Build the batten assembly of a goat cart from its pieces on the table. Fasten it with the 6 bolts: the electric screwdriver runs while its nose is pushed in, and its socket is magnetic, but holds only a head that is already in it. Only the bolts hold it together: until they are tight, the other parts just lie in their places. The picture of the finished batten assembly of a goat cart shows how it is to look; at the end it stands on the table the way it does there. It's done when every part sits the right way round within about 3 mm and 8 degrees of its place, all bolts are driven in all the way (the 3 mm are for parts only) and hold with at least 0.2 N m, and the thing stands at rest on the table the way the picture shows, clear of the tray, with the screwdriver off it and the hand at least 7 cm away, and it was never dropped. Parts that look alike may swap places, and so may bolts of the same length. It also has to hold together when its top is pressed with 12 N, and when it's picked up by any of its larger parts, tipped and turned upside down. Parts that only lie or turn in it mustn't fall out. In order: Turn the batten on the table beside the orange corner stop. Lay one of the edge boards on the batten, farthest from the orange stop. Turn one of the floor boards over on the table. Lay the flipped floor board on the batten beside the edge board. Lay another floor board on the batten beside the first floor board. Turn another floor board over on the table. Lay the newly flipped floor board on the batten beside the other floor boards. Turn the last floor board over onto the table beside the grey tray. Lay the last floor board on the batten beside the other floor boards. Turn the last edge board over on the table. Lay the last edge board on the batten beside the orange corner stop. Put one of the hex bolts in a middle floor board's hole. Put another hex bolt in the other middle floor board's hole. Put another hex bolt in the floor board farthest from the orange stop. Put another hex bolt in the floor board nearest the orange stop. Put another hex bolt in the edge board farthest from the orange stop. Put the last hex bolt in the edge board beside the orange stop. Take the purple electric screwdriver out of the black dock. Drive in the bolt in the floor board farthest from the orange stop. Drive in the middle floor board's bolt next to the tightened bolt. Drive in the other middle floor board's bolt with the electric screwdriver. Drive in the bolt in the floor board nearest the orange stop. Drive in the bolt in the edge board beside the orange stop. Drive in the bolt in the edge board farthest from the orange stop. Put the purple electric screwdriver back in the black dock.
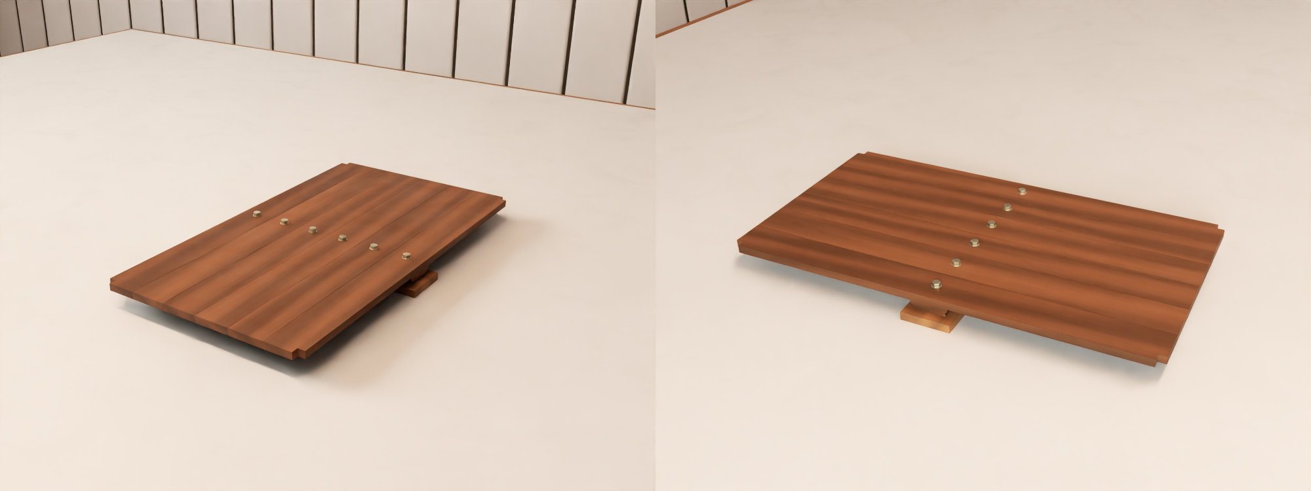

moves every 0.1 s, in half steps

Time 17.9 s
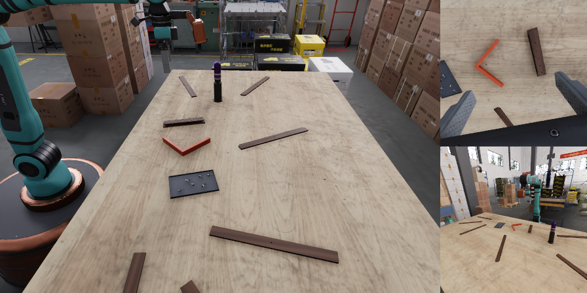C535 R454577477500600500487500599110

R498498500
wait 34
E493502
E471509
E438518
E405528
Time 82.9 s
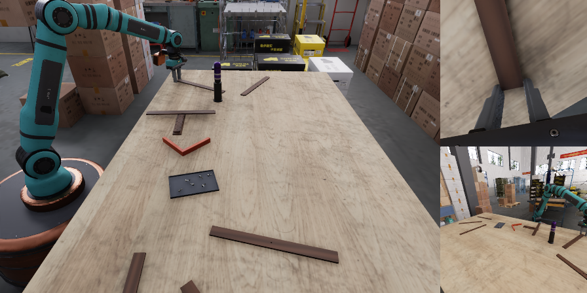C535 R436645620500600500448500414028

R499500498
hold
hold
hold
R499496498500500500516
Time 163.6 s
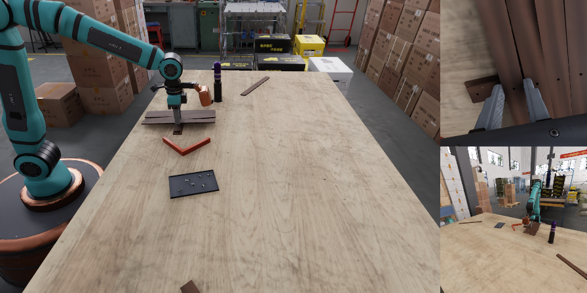C535 R454641494501600500500500600028

hold
hold
hold
hold
hold
hold
hold
hold
hold
R498498502
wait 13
R500500502
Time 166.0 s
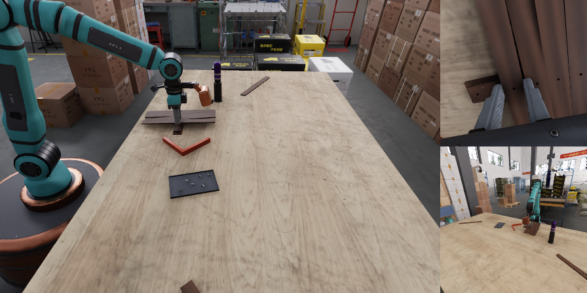C535 R454641494501600501500499600028

hold
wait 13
R500500500
hold
hold
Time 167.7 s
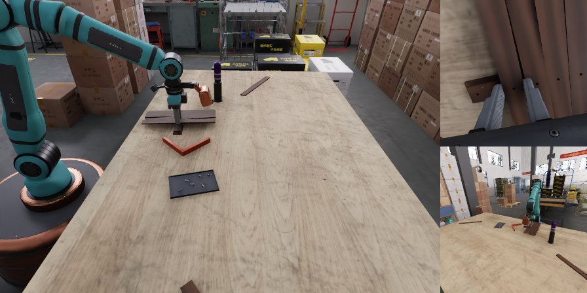C535 R454641494500600501500499600028

hold
hold
hold
hold
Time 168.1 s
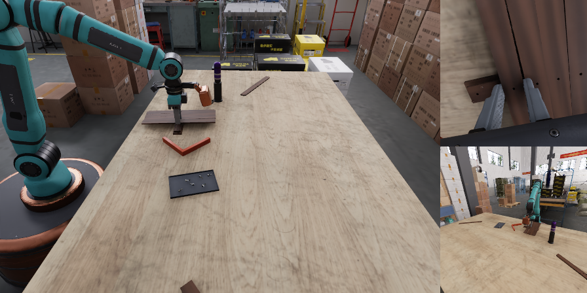C535 R454641494501600501500499600028

hold
hold
hold
hold
hold
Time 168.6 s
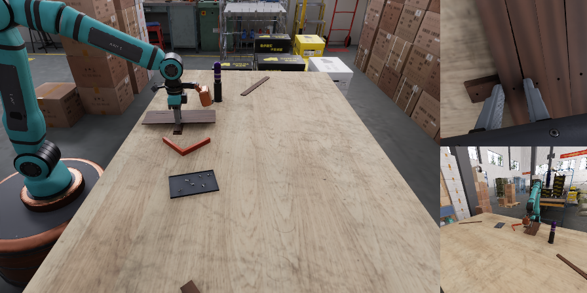C535 R454641494501600501500499600028

R498500500500500500515
R498500500500500500507
hold
hold
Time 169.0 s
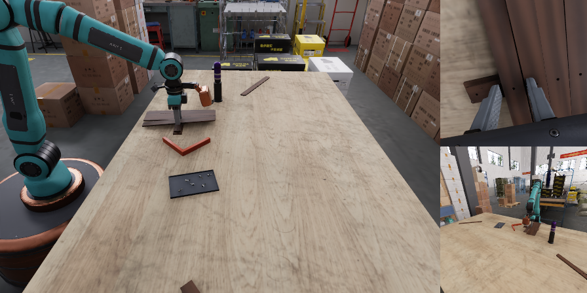C535 R454641495500600501500499600035

hold
hold
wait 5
R500498500
R500494500
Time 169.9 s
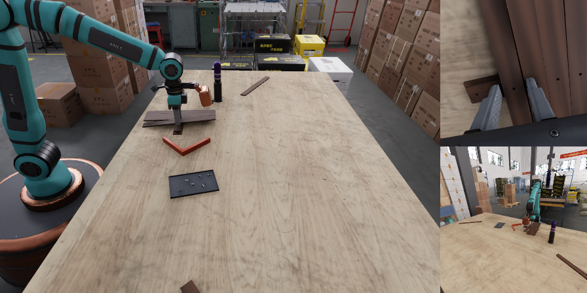C535 R454641495500600501500499600035

R500492500498500500497
R498492500
R498494500500500500497
hold
